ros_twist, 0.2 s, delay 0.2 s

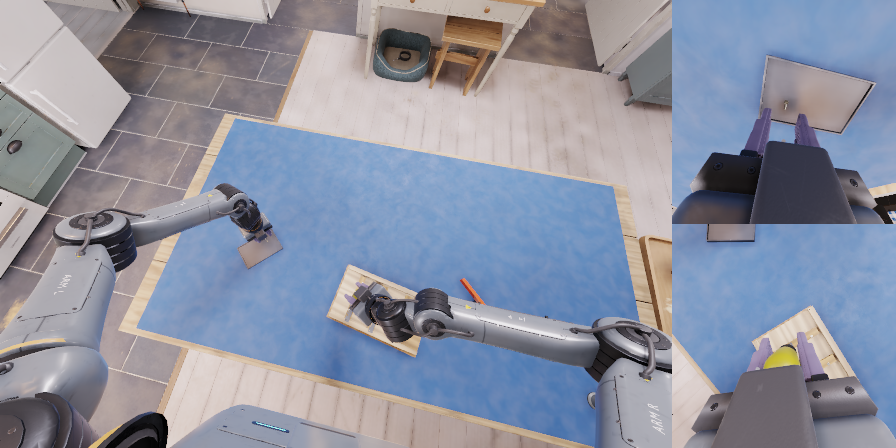R 304 -25 176, 28 42 -86, 84 -54 1, 37. L 453 340 38, 3 2 -100, -73 68 0, 36. Base. Camera 215 12 931, 35 8 -93, 21 -98 0

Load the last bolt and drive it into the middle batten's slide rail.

right_twist: {linear: {x: 0.000, y: 0.000, z: 0.000}, angular: {x: 0.00, y: 0.00, z: 0.00}}
right_gripper: {position: 0.000}
left_twist: {linear: {x: 0.000, y: 0.000, z: 0.000}, angular: {x: 0.00, y: 0.00, z: 0.00}}
left_gripper: {position: 0.036}
cmd_vel: {linear: {x: 0.000, y: 0.000}, angular: {z: 0.00}}
